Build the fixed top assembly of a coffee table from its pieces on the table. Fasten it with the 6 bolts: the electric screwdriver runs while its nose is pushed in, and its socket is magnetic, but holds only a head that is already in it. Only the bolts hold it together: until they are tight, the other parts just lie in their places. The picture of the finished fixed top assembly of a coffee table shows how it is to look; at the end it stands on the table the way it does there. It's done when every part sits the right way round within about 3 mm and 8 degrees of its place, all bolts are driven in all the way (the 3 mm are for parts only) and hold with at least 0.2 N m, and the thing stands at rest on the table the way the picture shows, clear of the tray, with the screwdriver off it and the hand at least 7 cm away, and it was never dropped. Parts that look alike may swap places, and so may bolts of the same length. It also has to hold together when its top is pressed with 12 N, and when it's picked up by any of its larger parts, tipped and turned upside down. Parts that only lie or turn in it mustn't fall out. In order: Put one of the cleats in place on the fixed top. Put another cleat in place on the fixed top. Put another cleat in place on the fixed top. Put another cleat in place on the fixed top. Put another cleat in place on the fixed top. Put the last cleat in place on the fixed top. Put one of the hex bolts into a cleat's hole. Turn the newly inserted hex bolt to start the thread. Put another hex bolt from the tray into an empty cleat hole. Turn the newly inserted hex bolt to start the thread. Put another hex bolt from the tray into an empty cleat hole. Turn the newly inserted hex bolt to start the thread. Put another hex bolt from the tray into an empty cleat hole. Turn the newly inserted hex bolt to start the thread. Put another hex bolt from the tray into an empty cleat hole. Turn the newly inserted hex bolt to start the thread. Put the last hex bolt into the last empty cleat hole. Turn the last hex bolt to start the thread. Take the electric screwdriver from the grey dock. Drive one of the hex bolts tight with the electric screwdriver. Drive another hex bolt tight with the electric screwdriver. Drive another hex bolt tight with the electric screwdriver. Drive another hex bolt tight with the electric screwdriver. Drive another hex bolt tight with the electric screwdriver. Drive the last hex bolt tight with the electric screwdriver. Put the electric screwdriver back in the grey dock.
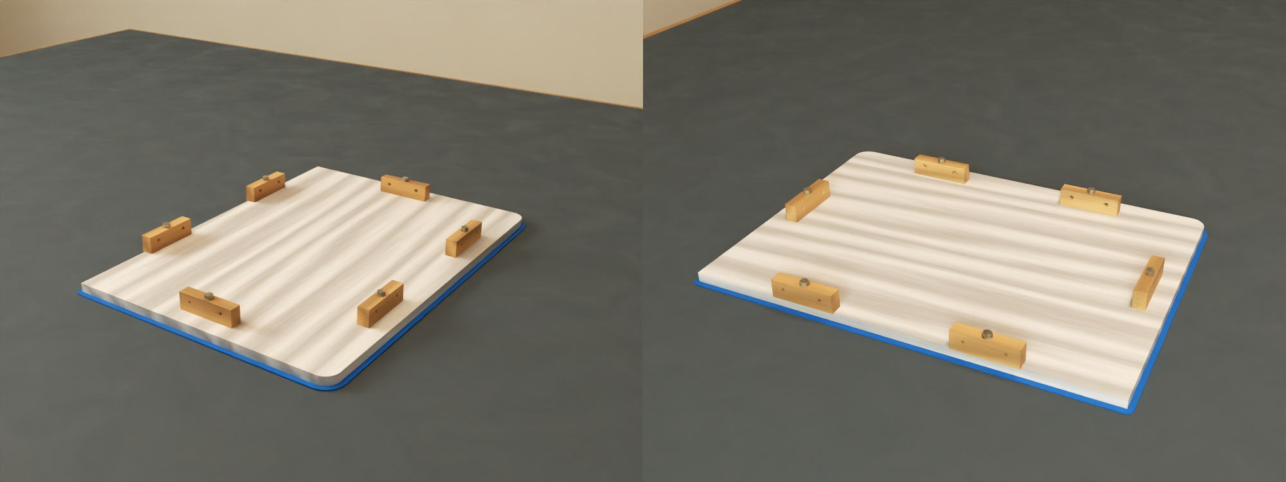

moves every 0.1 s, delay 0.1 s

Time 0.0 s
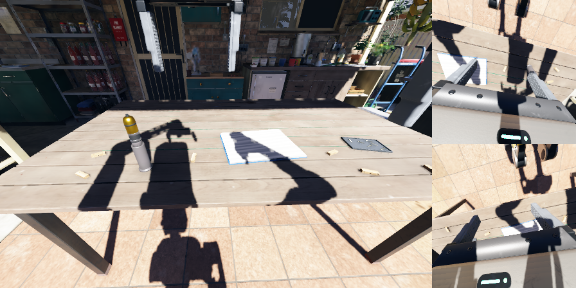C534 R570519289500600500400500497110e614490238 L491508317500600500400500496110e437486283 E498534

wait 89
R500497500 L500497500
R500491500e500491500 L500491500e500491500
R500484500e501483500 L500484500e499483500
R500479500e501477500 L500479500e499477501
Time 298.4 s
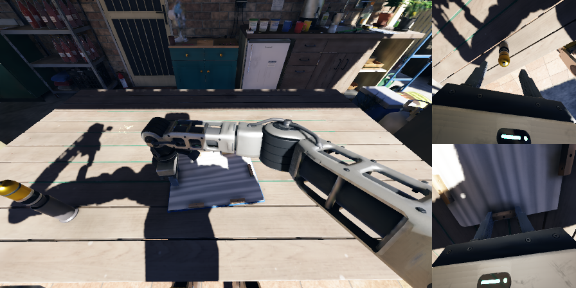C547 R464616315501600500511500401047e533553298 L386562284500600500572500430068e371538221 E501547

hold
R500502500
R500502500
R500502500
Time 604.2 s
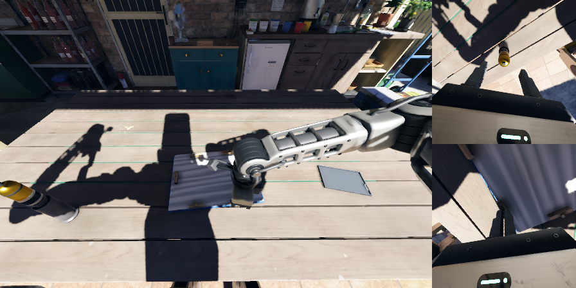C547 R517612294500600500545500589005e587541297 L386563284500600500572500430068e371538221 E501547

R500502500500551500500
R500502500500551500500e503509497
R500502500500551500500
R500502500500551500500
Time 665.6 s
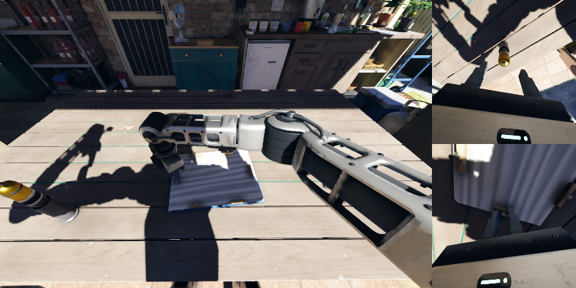C547 R464612315500600500582500442021e533549299 L386563284500600499572500430068e371538221 E501547

R499500500500446500500
R500500500500446500500
R500500500500446500500
R501500500500446500500
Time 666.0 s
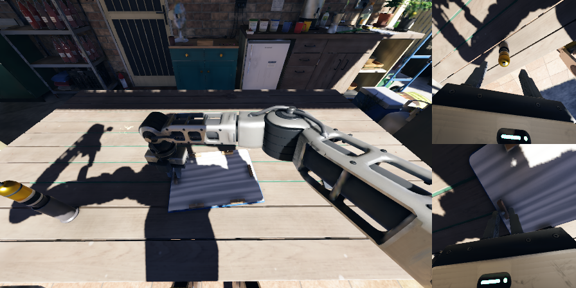C547 R464612315500600500598500520021e533546300 L386563284500600499572500430068e371538221 E501547

R500500500500446500500
R500500501500446501500
R500500500500446501500
R500500500500446500500
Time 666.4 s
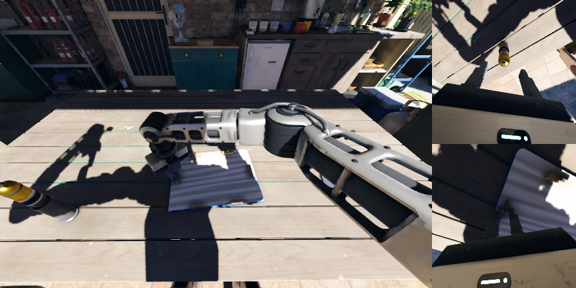C547 R464612315499600500552500585021e534545300 L386563284500600499572500430068e371538221 E501547

R500500500500447500500
R500500500500447500500
R500500500500446500500
R500500500500446500500
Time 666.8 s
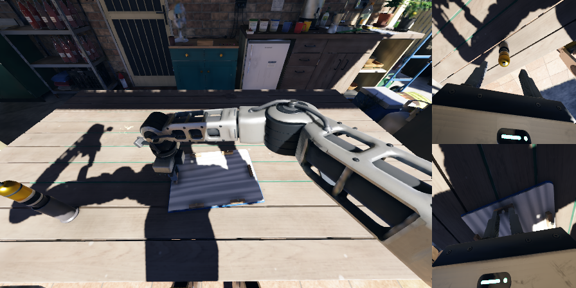C547 R464612315500600500474500597021e533543300 L386563284500600500572500430068e371538221 E501547

R500500500500446500500
R500500500500446500500
R500500500500447500500
R500500500500448500500
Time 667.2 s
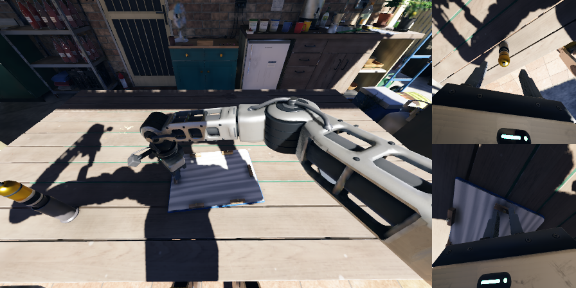C547 R464612315500600500417500556021e533542301 L386563284500600500572500430068e371538221 E501547

R500500500500459500500
R500500500500474500500
R499500500500487500500
hold
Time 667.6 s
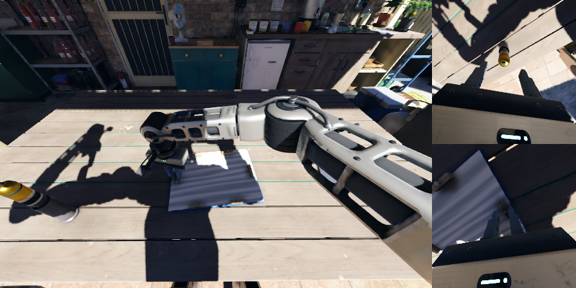C547 R464612315500600500401500516021e533542301 L386563284500600499572500430068e371538221 E501547

R500500500
hold
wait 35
R500500500500500500495
hold
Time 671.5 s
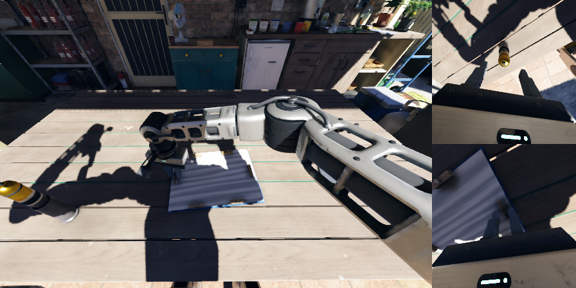C547 R464612315500600500401500516016e533542301 L386563284500600500572500430068e371538221 E501547

R500501500
R500502500
hold
hold
